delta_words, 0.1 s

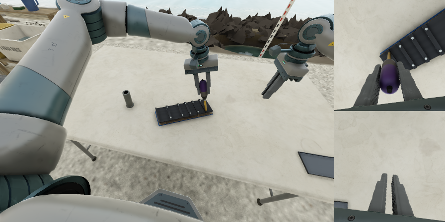R 447 396 425, 0 100 -1, 23 1 97, 11. L 177 413 468, 29 96 -5, -93 29 22, 33. Base. Head 14 50. Camera 1335, 0 77 64, 100 0 0

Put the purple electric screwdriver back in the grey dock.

R right 0 L left 16 up 3 away 4 tipnear 1 tipright 6 close 33 B500500500 E499500
